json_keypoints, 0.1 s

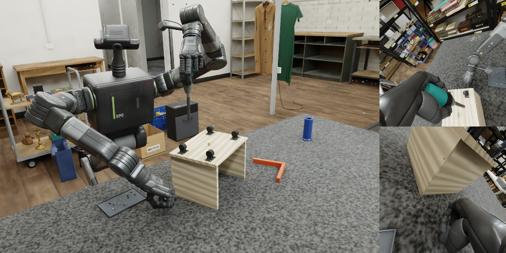R 613 -120 9, 0 0 -100, 43 90 0, 0, tips 18 40 106, 20 52 108, 6 44 67, -10 42 59, -21 40 54. L 542 46 402, -1 0 -100, -77 64 1, 29, tips 16 -23 124, 24 -67 125, 6 -67 125, -10 -43 56, -22 -42 51. Base. Camera 1336 -492 600, -77 53 -35, 57 82 -4
{"right": {"points": [613.3, -120.2, 129.3, 608.9, -129.4, 9.3, 617.5, -111.3, 9.3], "thumb": [17.5, 39.9, 106.0], "index": [19.5, 52.4, 107.8], "middle": [6.3, 43.7, 66.9], "ring": [-10.4, 41.7, 59.1], "little": [-21.5, 40.3, 53.7]}, "left": {"points": [543.3, 46.4, 521.7, 523.6, 62.1, 401.8, 561.2, 30.6, 401.6], "thumb": [15.6, -22.7, 124.5], "index": [23.7, -66.6, 125.2], "middle": [6.5, -66.8, 125.1], "ring": [-10.0, -42.5, 56.0], "little": [-21.6, -41.5, 51.1]}, "base": [0.0, 0.0, 0.000]}

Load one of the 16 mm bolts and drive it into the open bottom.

{"right": {"points": [613.3, -120.2, 129.3, 608.8, -129.3, 9.3, 617.4, -111.3, 9.3], "thumb": [17.6, 41.7, 105.1], "index": [20.0, 49.4, 105.9], "middle": [6.2, 43.6, 67.3], "ring": [-10.6, 41.9, 58.9], "little": [-20.9, 39.8, 54.2]}, "left": {"points": [543.2, 46.3, 523.0, 529.2, 57.2, 403.1, 555.5, 35.2, 402.9], "thumb": [18.3, -49.8, 116.0], "index": [21.4, -52.0, 120.4], "middle": [6.2, -55.0, 120.7], "ring": [-10.1, -42.0, 56.2], "little": [-21.0, -40.8, 51.4]}, "base": [0.0, -0.1, 0.000]}
